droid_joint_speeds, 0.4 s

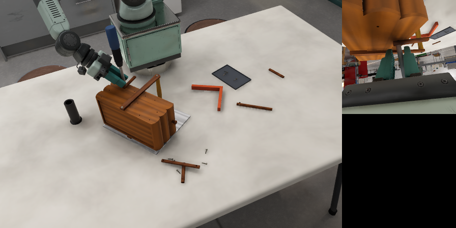R joints 99 56 54 127 2 33 -113, 300 -196 188, 38 63 -68, -85 52 0, 22. Camera 1240 -337 920, -67 22 -70, 39 92 -8

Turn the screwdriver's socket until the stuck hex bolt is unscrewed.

[0.25, -0.01, 0.10, 0.38, 0.26, -0.68, 0.17, 0.76]
